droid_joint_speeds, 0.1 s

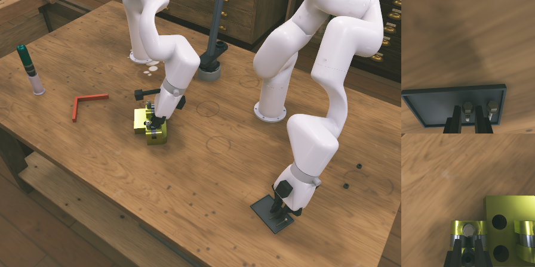R joints 47 28 11 103 -33 62 125, 426 69 101, 28 -32 -90, -75 -66 1, 15. L joints -83 23 47 138 4 18 111, 464 566 36, 30 -15 -94, 43 90 0, 16. Camera 1063 694 947, -57 -39 -72, -57 82 1

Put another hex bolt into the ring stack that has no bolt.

[0.00, 0.00, 0.00, 0.00, 0.00, 0.00, 0.00, 0.91, 0.00, 0.00, 0.00, 0.00, 0.00, 0.00, 0.00, 0.93]
